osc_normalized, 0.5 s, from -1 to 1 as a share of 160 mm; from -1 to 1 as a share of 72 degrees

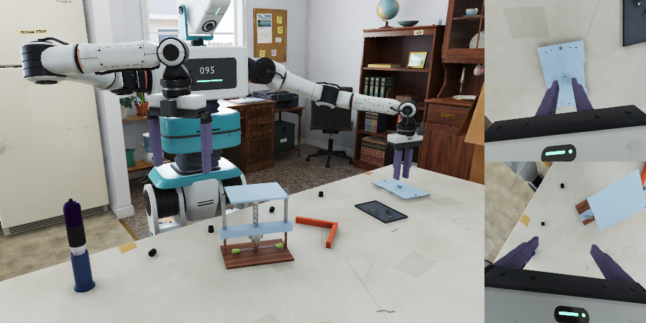R 429 -180 278, 0 0 -100, 78 62 0, 128. L 304 720 60, 0 1 -100, -11 -99 -1, 32. Base. Camera 1258 -416 542, -86 41 -29, 44 90 -2

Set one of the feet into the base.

[0.000, 0.000, 0.000, 0.000, 0.000, 0.000, -1.00, -0.003, -0.004, -0.174, 0.000, 0.000, 0.000, 0.50, 0.000, 0.000, 0.000]
